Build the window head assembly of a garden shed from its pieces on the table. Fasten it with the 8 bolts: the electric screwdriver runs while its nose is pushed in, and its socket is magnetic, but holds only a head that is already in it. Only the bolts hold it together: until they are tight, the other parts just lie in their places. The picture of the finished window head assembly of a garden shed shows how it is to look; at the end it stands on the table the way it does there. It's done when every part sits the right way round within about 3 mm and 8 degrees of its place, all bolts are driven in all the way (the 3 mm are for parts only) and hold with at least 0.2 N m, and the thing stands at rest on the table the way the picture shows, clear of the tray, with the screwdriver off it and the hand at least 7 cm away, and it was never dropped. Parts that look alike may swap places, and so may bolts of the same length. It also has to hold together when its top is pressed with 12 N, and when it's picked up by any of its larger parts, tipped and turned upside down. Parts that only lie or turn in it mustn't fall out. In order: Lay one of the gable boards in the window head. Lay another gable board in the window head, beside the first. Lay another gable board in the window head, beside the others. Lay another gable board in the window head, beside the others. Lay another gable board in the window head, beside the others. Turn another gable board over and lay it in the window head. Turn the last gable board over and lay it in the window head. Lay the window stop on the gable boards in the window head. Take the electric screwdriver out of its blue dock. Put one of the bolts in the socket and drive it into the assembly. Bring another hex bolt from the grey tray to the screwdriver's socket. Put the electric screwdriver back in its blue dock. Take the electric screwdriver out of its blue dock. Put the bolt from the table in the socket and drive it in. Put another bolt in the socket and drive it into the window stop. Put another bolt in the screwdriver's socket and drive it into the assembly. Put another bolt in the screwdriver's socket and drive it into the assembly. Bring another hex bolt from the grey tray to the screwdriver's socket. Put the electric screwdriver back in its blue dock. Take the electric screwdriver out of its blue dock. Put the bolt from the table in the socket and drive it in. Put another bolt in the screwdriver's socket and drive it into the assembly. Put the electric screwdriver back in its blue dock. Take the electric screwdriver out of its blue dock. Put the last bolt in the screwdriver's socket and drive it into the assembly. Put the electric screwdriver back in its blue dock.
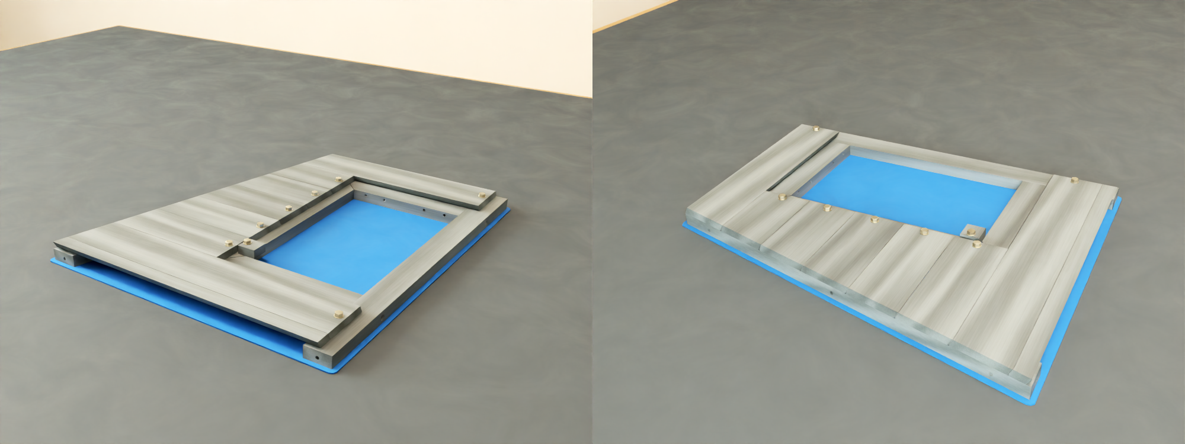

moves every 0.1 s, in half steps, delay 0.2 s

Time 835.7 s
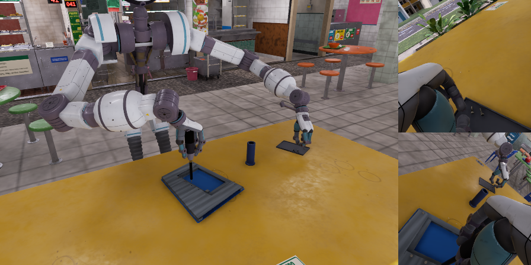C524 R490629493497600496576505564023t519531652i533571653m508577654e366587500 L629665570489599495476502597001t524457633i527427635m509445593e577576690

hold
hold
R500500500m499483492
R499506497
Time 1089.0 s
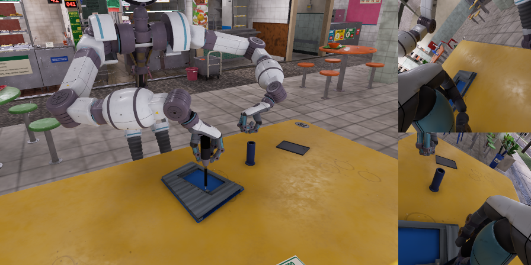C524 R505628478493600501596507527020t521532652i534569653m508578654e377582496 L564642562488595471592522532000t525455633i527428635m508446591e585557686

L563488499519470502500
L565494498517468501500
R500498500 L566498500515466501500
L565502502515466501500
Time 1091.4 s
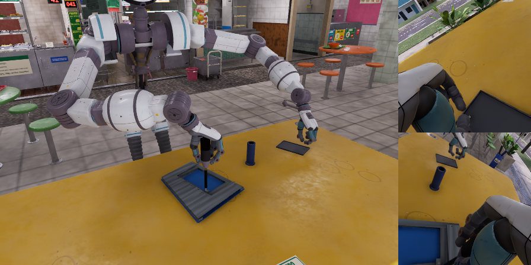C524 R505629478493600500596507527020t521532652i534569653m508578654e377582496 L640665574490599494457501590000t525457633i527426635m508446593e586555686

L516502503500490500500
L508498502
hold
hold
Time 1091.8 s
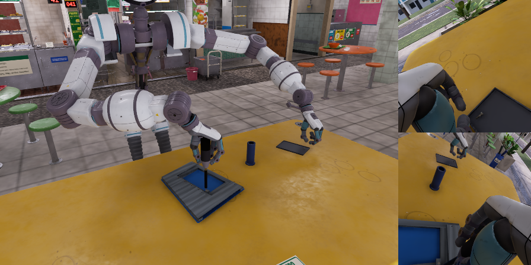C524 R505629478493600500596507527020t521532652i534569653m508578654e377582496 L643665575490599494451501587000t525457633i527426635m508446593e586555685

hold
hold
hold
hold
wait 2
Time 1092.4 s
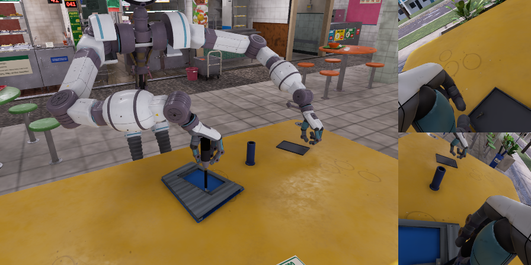C524 R505629478493600500596507527020t521532652i534569653m508578654e377582496 L643665575490599494452501587000t525457633i527426635m508446593e586555685

hold
hold
hold
hold
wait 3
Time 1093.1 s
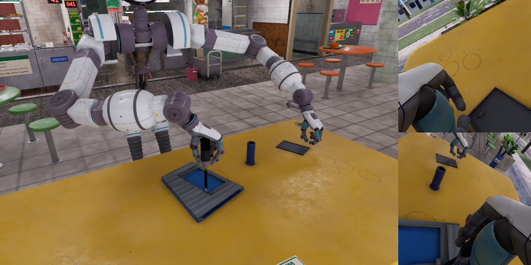C524 R505629478493600500596507527020t521532652i534569653m508578654e377582496 L643665575490599494452501587000t525457633i527426635m508446593e586555685

hold
R500498500t500528491
R500502500
R498508499
R498510499
R500510500
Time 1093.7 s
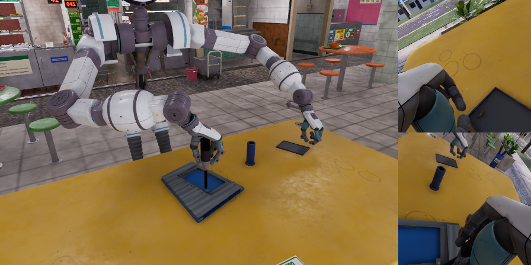C524 R505630478493600500596507527020t521532652i534569653m508578654e377582497 L643665575490599494452501587000t525457633i527426635m508446593e586555685

R501508503
R499506502
R500504500
R498502499
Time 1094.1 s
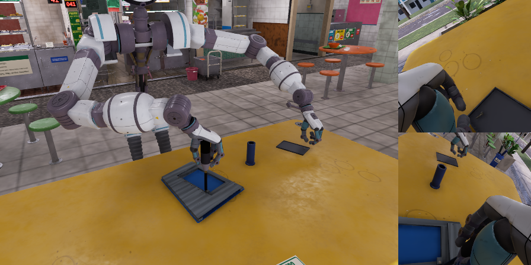C524 R505632478493600500596507527020t521532652i534569653m508578654e377583497 L643665575490599494452501588000t525457633i527426635m508446593e586555685

R497502501
R498500499
R499500497
R501502498
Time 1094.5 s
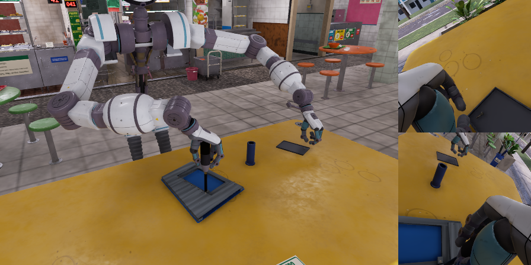C524 R505633478493600500596506527020t521532652i534569653m508578654e377584497 L643665575490599494452501587000t525457633i527426635m508446593e586555685

R503502499
hold
R502498501
R501496503
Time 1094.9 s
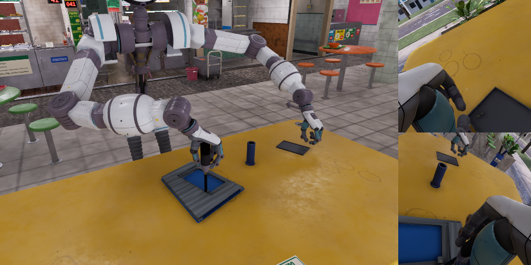C524 R505634477493600500596507527020t521532652i534569653m508578654e377584497 L643665575490599494452501588000t525457633i527426635m508446593e586555685

R500498504
hold
R500500500
R499500497
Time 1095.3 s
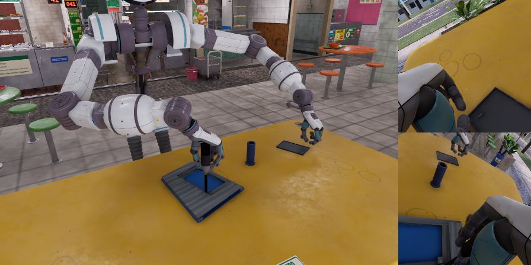C524 R505634478493600500596507527020t521532652i534569653m508578654e377584497 L643665575490599494452501588000t525457633i527426635m508446593e586555685

hold
hold
hold
hold
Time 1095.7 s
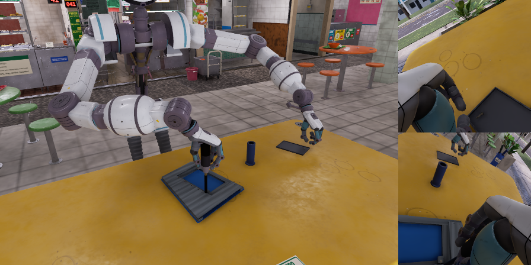C524 R505634478493600500596507527020t521532652i534569653m508578654e377584497 L643665575490599494452501587000t525457633i527426635m508446593e586555685

hold
R500500500
R500508500
R500518500
R500522500
R499522502t499528491
R500520500
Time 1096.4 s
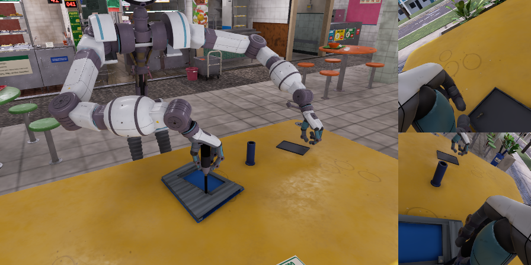C524 R505636478493600500596506527020t521532652i534569653m508578654e377585498 L643665575490599494452501587000t525457633i527426635m508446593e586555685

hold
R498520499t503529491i497489495m500482493
hold
hold
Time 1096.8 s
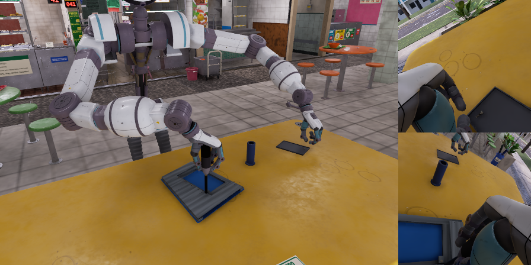C524 R506636478493600500596507527020t521532652i534568653m508577654e378585498 L643665575490599494452501587000t525457633i527426635m508446593e586555685

hold
Re503530517
hold
hold
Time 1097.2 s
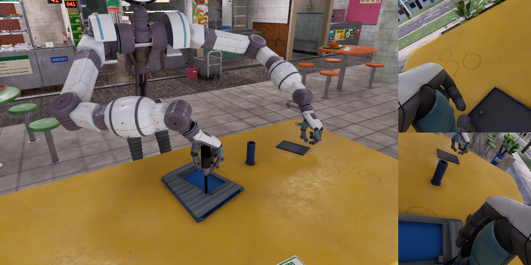C524 R506636478493600499596507527020t522532652i534568653m509578654e378587499 L643665575490599494452501587000t525457633i527426635m508446593e586555685

hold
hold
hold
hold
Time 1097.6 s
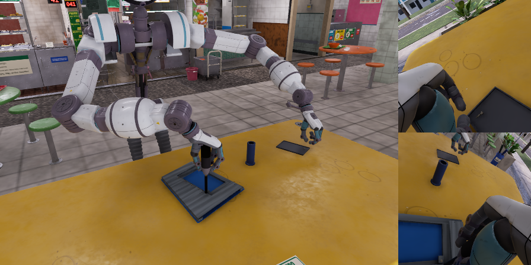C524 R506637478493600500596507526020t522532652i534568653m509578654e378588500 L643665575490599494452501587000t525457633i527426635m508446593e586555685

hold
hold
hold
hold
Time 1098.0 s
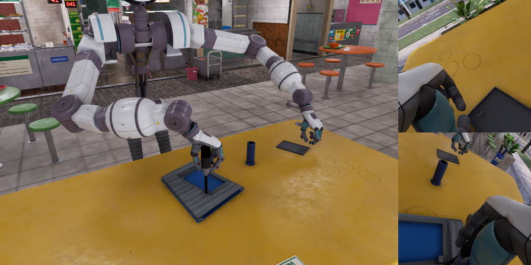C524 R506637478493600500596507526020t522532652i534568653m509578654e378588500 L643665575490599494452501587000t525457633i527426635m508446593e586555685

hold
R497518501
hold
hold
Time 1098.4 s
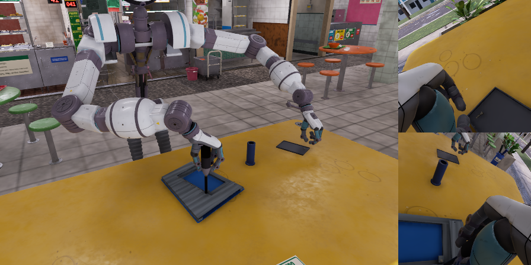C524 R506637478493600500596507527020t522532652i534568653m509578654e378588500 L643665575490599494452501587000t525457633i527426635m508446593e586555685

R498518499
hold
hold
R497518501 L499504497500498500500t500501500
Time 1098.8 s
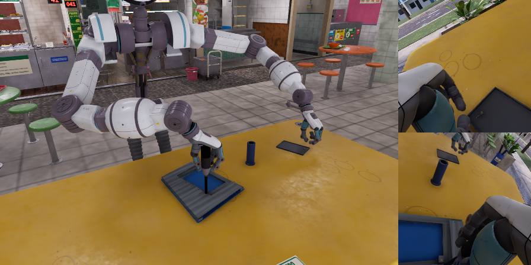C524 R506637478493600500596507526020t522532652i534568653m509578654e378588500 L643665575490599494452501587000t525457633i527426635m508446593e586555685

L491508491500496500500
L482512483500494500500t500502500i500498500
R498518499 L475516477500492500500
R498520499 L477520478500492500500
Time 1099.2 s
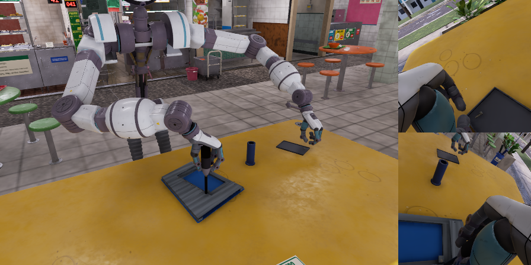C524 R506637478493600500596507526020t522532652i534568653m509578654e378589500 L642666574490599494450501586001t525458633i527426635m508446593e586555685

L486522487500494500500
L494520495
L499514497
L501508498500502500500
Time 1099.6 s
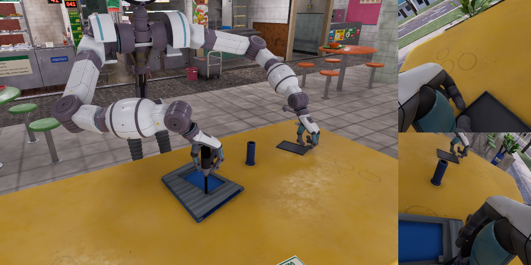C524 R506637478493600500596507527020t522532652i534568653m509578654e378589500 L638670570491599493446501584003t525459633i527424635m508446593e586557683

L499504502500506500500
L497504505500512500500
L498504508500520500500
L498504510500524500500
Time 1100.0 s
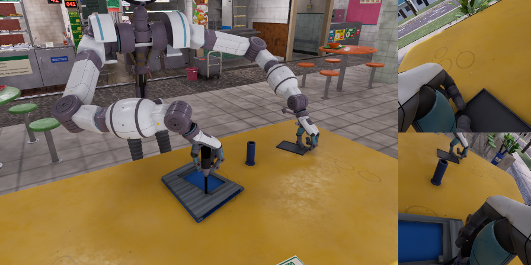C524 R506637478493600500596507527020t522532652i534568653m509578654e378589500 L637671571490599493448501586003t525459633i527424635m508446593e586558683

L498504510500522500500
L499502506500516500500
R497518501 L499496502499508502500
R497520501 L498492499
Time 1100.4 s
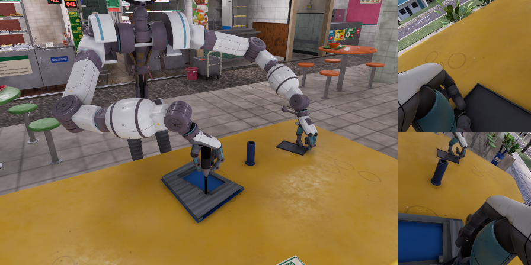C524 R506637478493600500596507527020t522532652i534568653m509578654e378589500 L637671573490599495463501593003t525459633i527424635m508446593e585559684

L501486498
L502486496
hold
hold
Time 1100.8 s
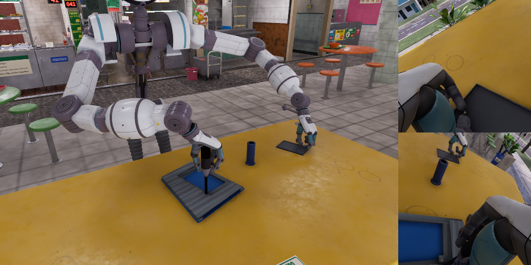C524 R506637478493600500596507526020t522532652i534568653m509578654e378589500 L636669574489599494465502594003t525459633i527424635m508446593e585558685

hold
hold
hold
Ri497491496
